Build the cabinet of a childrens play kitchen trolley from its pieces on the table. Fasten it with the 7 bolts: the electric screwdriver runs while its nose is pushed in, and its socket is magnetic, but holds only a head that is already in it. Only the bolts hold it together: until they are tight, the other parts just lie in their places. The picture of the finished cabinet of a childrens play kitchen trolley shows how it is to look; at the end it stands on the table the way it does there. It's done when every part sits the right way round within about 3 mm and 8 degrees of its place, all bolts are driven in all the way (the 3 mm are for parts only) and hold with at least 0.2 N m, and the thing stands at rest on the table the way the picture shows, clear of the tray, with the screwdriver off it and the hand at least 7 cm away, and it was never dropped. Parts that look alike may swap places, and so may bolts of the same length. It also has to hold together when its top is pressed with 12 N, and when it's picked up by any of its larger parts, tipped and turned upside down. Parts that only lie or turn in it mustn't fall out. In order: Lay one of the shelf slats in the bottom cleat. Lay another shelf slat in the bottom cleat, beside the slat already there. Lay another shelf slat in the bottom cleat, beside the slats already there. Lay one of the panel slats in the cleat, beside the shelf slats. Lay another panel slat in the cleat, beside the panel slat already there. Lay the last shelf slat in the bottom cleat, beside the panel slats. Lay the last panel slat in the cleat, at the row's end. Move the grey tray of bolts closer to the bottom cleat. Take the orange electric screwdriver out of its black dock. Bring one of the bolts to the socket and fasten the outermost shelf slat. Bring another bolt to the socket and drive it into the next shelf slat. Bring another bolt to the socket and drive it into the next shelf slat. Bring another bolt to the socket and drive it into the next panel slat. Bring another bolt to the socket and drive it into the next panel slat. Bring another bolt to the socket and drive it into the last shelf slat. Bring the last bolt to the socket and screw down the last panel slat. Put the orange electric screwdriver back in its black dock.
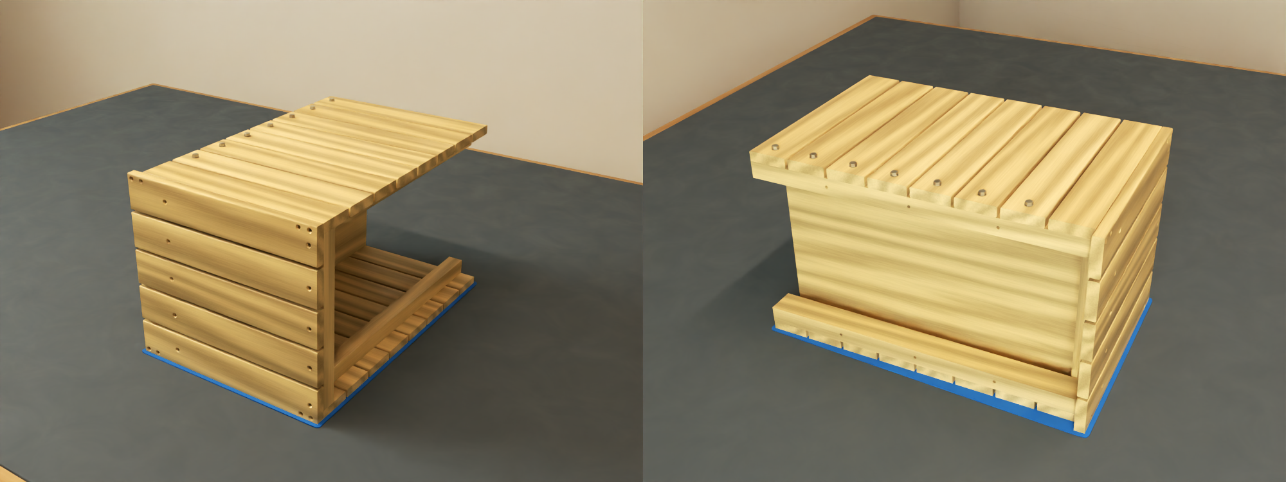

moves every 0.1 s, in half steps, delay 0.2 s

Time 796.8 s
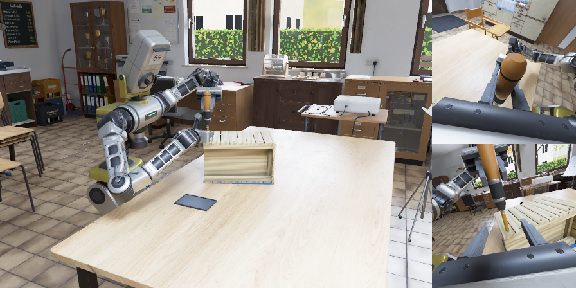C517 R488604630528511596596500472070e418631543 L490582636491550414401500511030e480561754

hold
hold
hold
L500512500
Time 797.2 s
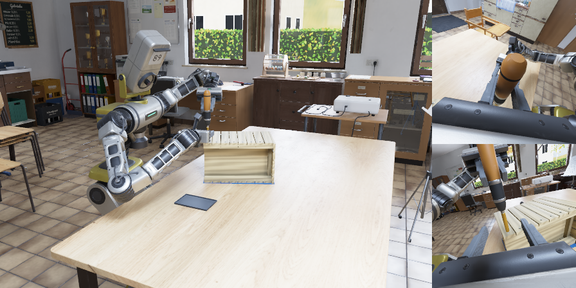C517 R488604630528511596596500472070e418631543 L490582636490550414401500511030e480561754

hold
L498512501
hold
hold
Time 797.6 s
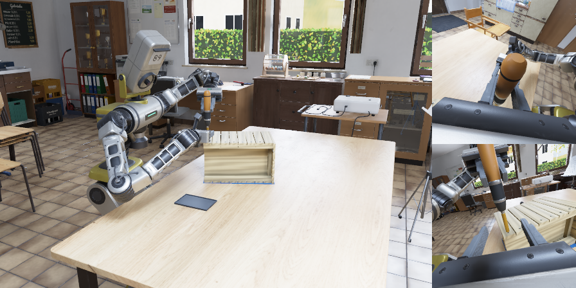C517 R488604630528511596596500472070e418631543 L490582636490550414401500511030e480561754

hold
hold
hold
hold
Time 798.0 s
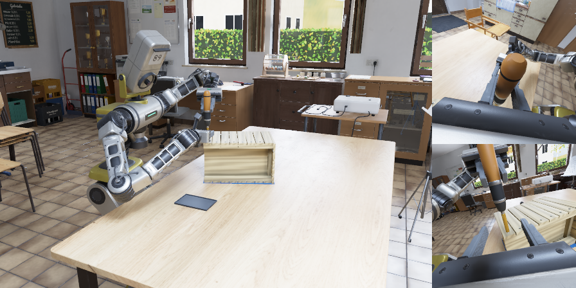C517 R488604630528511596596500472070e418631543 L490583636490550414401500511030e480561754

hold
hold
hold
hold
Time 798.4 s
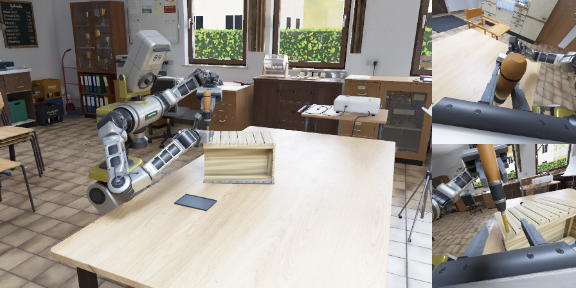C517 R488604630528511596596500472070e418631543 L490583636490550414401500511030e480561754

hold
hold
L499512503
hold
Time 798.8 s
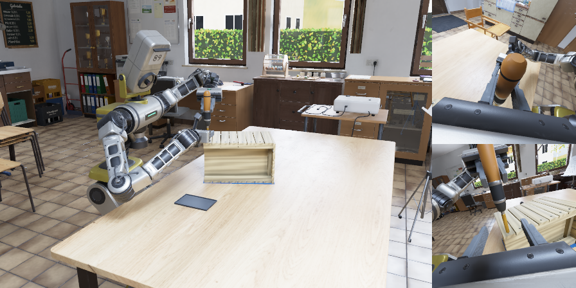C517 R488604630528511596596500472070e418631543 L490583636490550414401500511030e480561754

hold
hold
hold
L498512501
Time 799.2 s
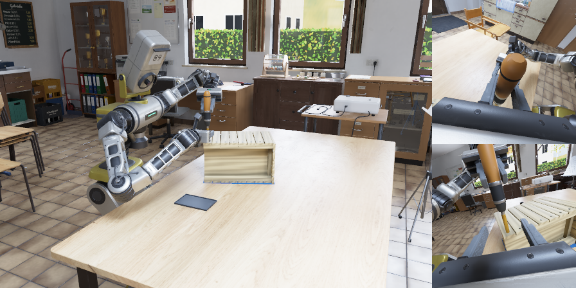C517 R488604630528511596596500472070e418631543 L490583637490550414401500511030e480561754

hold
hold
L501512502
hold
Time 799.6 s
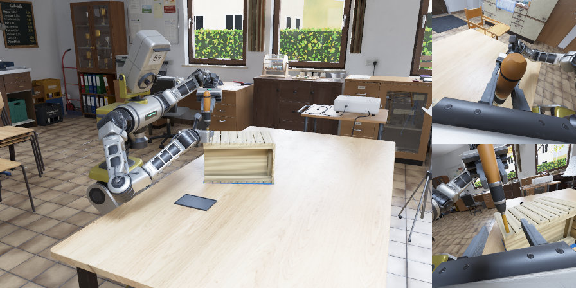C517 R488604630528511596596500472070e418631543 L490583636491550414401500511030e480561754

hold
L498512501
hold
L499512503
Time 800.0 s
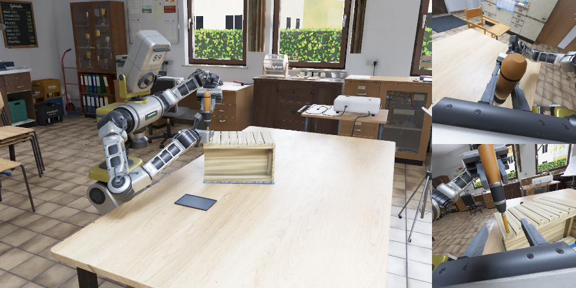C517 R488604630528511596596500472070e418631543 L490583637490550414401500511030e480561754

hold
hold
L500512500
hold
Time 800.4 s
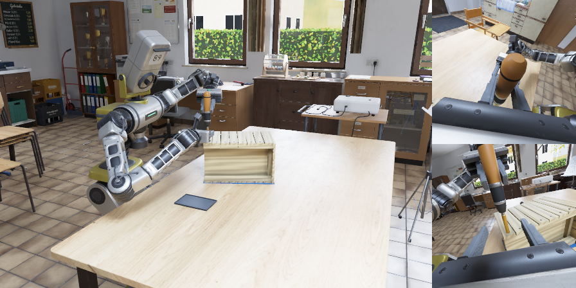C517 R488604630528511596596500472070e418631543 L490584637490550414401500511030e480562754

hold
hold
hold
hold
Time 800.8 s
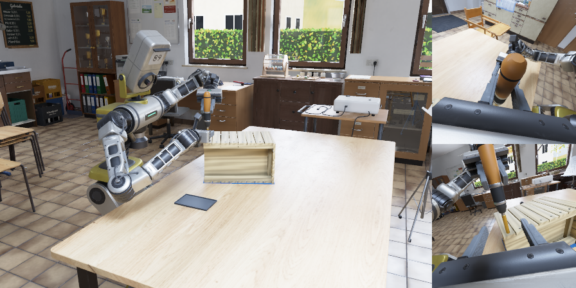C517 R488604630528511596596500472070e418631543 L490584636490550414401500511030e480561754

hold
L498512501
hold
hold
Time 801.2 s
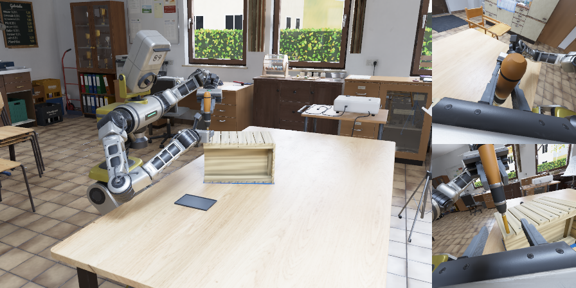C517 R488604630528511596596500472070e418631543 L490584636491550414401500510030e480561754

hold
L500512500
L500514500
hold
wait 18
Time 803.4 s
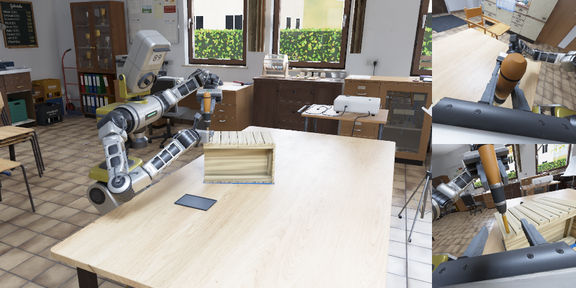C517 R487604630528511596596500472070e418631543 L490584636490551414401500511030e481561754

hold
hold
hold
hold
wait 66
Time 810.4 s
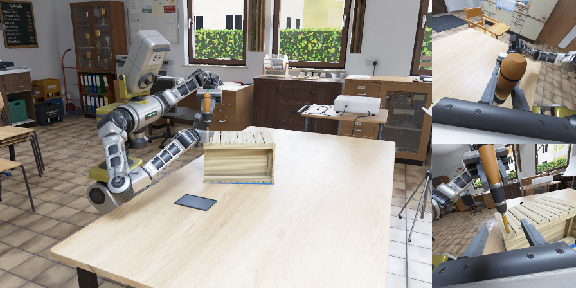C517 R487604630528511596596500472070e418631543 L490584636490551414401500511030e481561754

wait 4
R502500499
R501494493 L501510502
R502488488 L501506502
R504478483497498503500 L500496500
R509468479496496506500 L501486502502500499500
R514460477494494507500 L507476512502498499500
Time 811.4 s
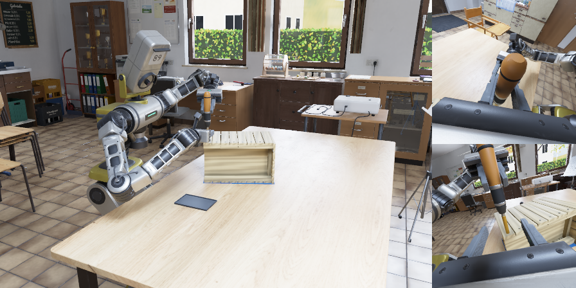C517 R488603628528511596596500472070e418630542 L490584636490550414401500511030e481562754

R516454476492494508500 L515462526502494499500
R522450474489494509500 L526462543502490499500
R526450470489494511500 L538466556502488499500e471508534
R528450469487492512500 L549468571502486499500
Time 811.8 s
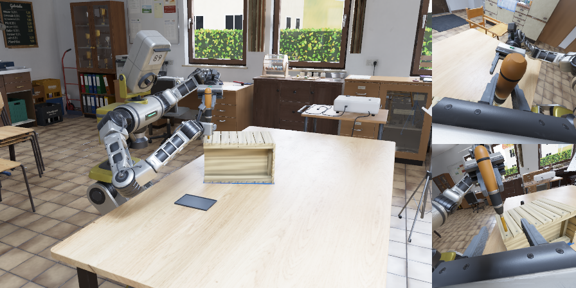C517 R490594623523516596597504476070e424624540 L492579639492552415400500509030e479561755

R526450470486492512500 L552472578503484501500
R526450470484494513500 L554480579503482501500
R524452469482496514500 L556486579502482499500
R521458467478496515500 L556494579502482499500
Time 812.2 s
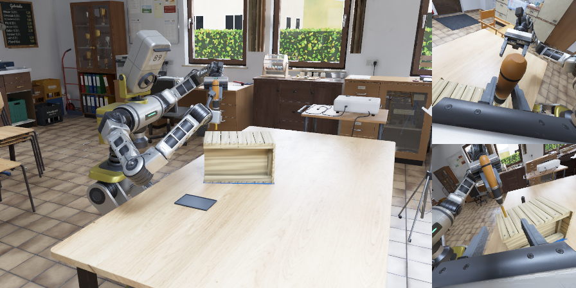C517 R496584617516527595598511481070e435612541 L502572653501553415400500499030e473564763

R520462466476498516500 L556500579502482499500e475522523
R517468463475500519500 L555508581503484501500
R511474459473500520500 L554510584502484499500
R507482458469504519500 L555514586500482500500
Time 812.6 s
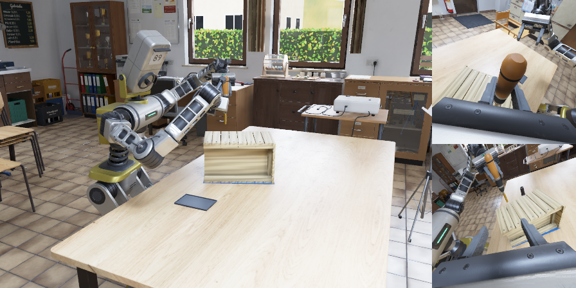C517 R501574610509543590596519481070e444598543 L514571671512554417401500485030e467570769

R502488458467508520500 L556512583500482500500
R501492456465510521500e502430510 L555512581500482500500
R503492455465514521500e493422509 L554510579502482499500
R501490456465516519500e489422509 L553510582500482500500e490510506
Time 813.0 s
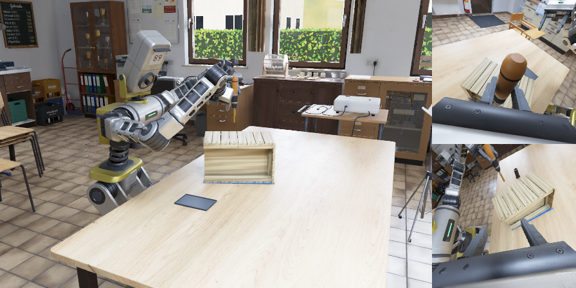C517 R503570601503563578592528474070e449584547 L526573689522555419404500473030e463576772

R499490455464518517500e487428512 L551508583500482500500
R498492453464522517500e486434514 L551508583499482498500
R498494453466526516500e483438516 L551512581499482498500
R497496456467528514500e477442514 L553514582500482500500
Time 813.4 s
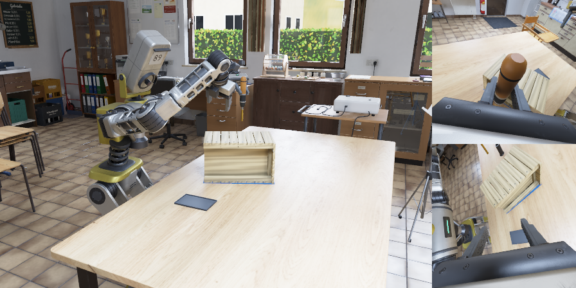C517 R503568591500581559584532456070e447567549 L538576707533555423408500461030e461579774

R493498457468530511500e475450508 L554518584500482500500
R490508459471530510500e472462501 L553524582499482498500
R487518462473532509500e465468495 L552532580499482498500
R480526467475532508500e461472488 L551536576497484499500
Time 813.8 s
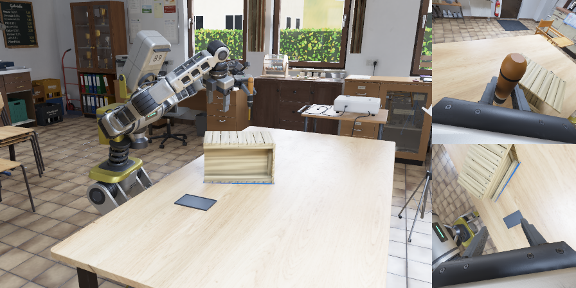C517 R502567581500593537568527432070e442555552 L549579725543554428414500449030e461580774

R475530471477532507500 L550540575497484499500
R470542474479534507500 L548544573499484498500
R467550477480534504500e459504469 L544546571499484498500
R466548481484530502500 L539548558499488498500
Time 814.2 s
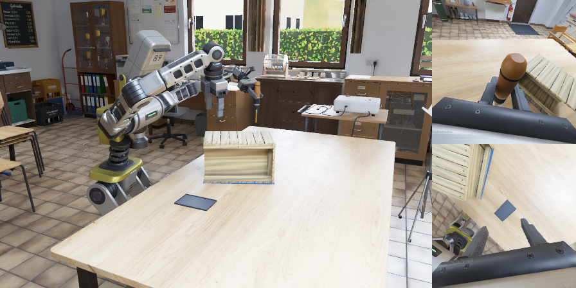C517 R498572574501598519548516414070e435550549 L560587742552553433421500439030e463580773

R469544482486526502500 L530552542499490498500
R475538487490522502500 L519556525
R477532490492518501500 L506554510
R482524492494514500500 L501548502
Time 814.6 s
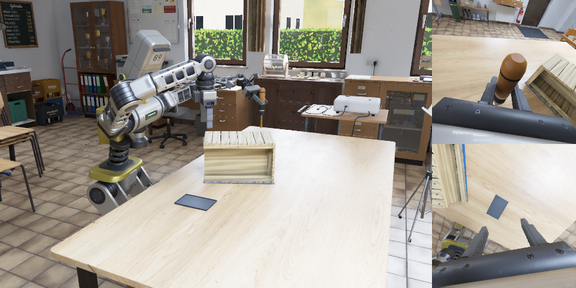C517 R491583569501600505527505404070e427551543 L569598754559552438427500432030e468580771

R486518493496510502500 L497542499
R492508497498506501500 L497542499
L498544501
L498548501
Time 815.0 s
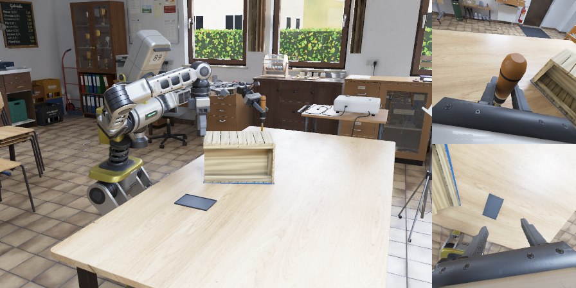C517 R487588567501600500516500401070e423553540 L570609756559551438428500431030e468583771

R500500500 L500550500
L501548502
L501540502
L501530502
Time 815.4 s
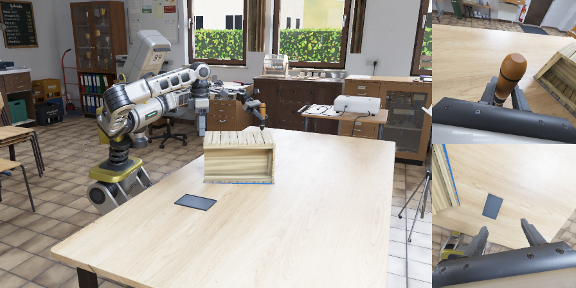C517 R487589567501600500514500401070e423553540 L570620756559551438428500431030e468586771

L500522500500498500500
L500516500
L498512501
L498508501
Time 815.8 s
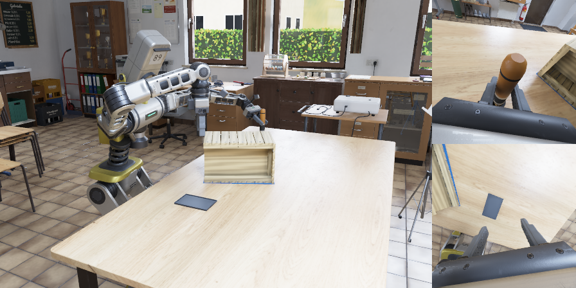C517 R487589567501600500515500401070e423553540 L570627756560552438428500431030e469587771

L500506500
L500502500
hold
hold
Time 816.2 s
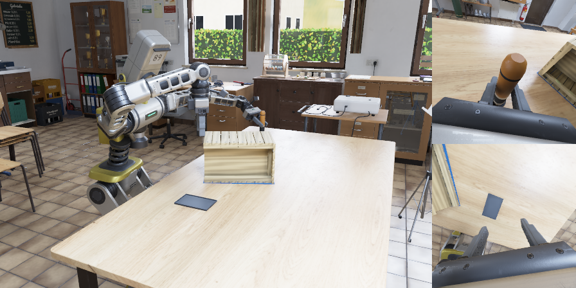C517 R487589567501600500515500401070e423553540 L570629756560551438428500430030e469588770

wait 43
L501500502500500500515
hold
L498500501500502500511
L493496505
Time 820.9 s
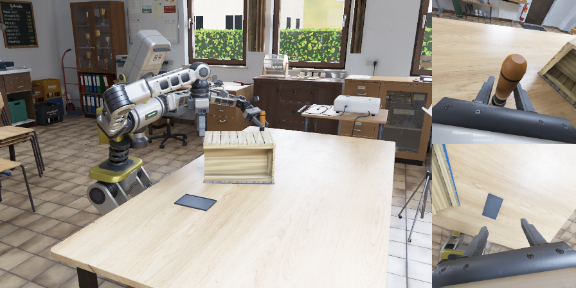C517 R487589567501600500515500401070e423553540 L570629756560551438428500430045e469588770

L484488513500500500510
L473480524
L465472532
L463468537
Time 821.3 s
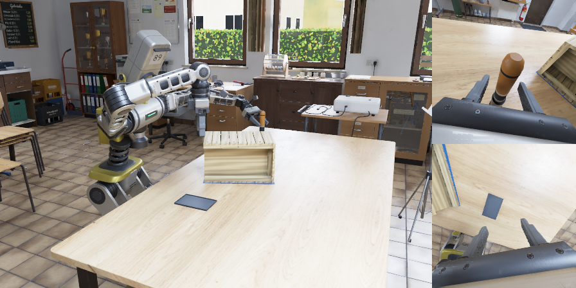C517 R487589567501600500515500401070e423553540 L567628758559551438428500431062e467588771

L468472533
L478480524
L488488513500500500505
L494496507
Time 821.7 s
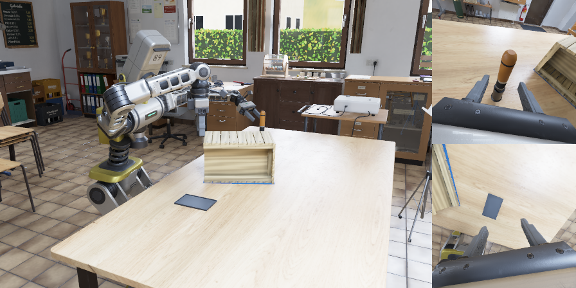C517 R487589567501600500515500401070e423553540 L560622765560551438428500431062e460588775

hold
L499500498500500500497
hold
hold
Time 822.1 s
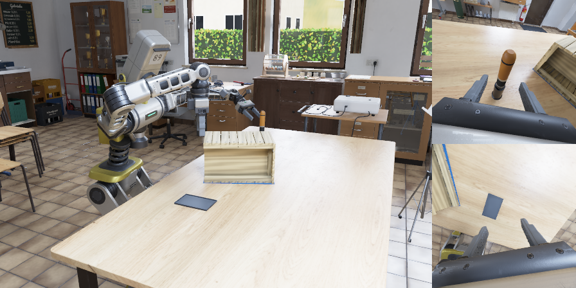C517 R487589567501600500515500401070e423553540 L559621766560551438428500430066e459588776

hold
hold
hold
hold
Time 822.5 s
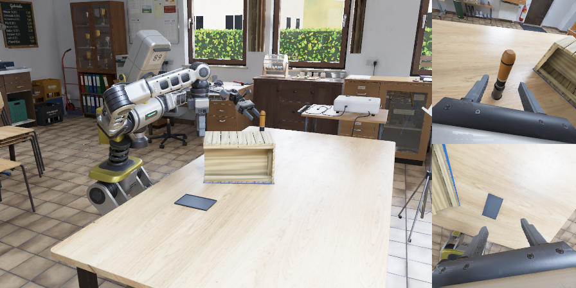C517 R487589567501600500515500401070e423553540 L559621766560551438428500430064e459588776

hold
hold
hold
hold
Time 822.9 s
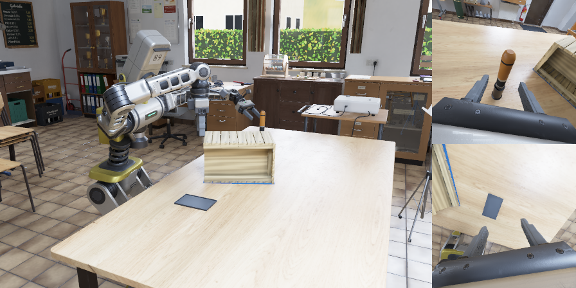C517 R487589567501600500515500401070e423553540 L559621766560551438428500430064e459588776

done
